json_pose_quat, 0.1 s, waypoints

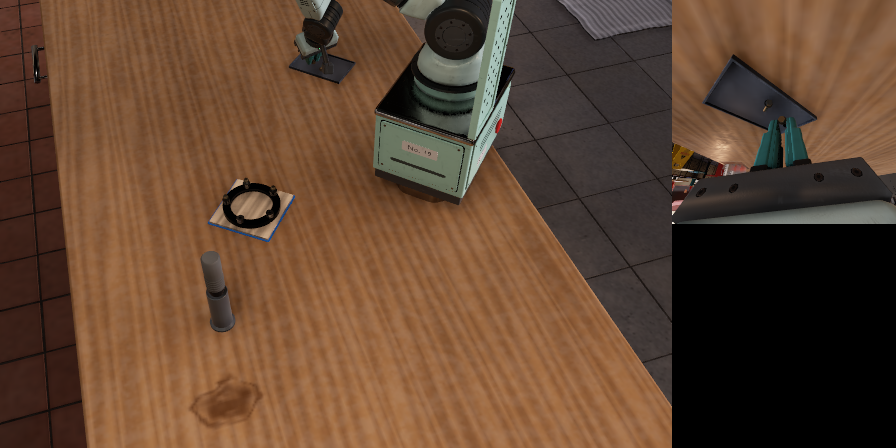R 420 -204 805, 36 -39 -84, 58 80 -12, 11. Camera -339 1163 1928, 30 -59 -75, -89 -45 0
{"arm": {"position": [0.420, -0.204, 0.805], "rotation": [0.240, 0.281, 0.918, -0.141], "gripper": 0.011}}

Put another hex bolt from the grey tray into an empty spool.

{"arm": {"position": [0.416, -0.198, 0.824], "rotation": [0.223, 0.231, 0.940, -0.118], "gripper": 0.000}}
